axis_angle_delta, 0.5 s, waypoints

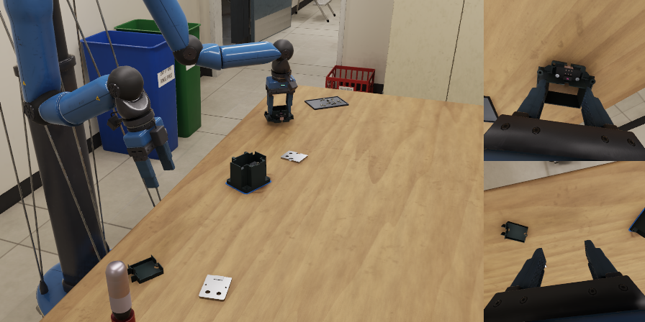R 387 -254 173, 23 8 -97, 0 100 8, 67. L 439 505 54, -6 11 -99, -84 -55 0, 58. Base. Camera 942 -1146 737, -33 83 -46, 93 36 -2

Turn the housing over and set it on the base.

right position: 1.3 8.3 0.7; rotation: 0.97 0.26 0.01 30.0; gripper: 9.2
left position: 0.0 -9.5 5.1; rotation: -0.93 -0.31 -0.19 22.2; gripper: 4.8
base: 0.0 0.0 0.0
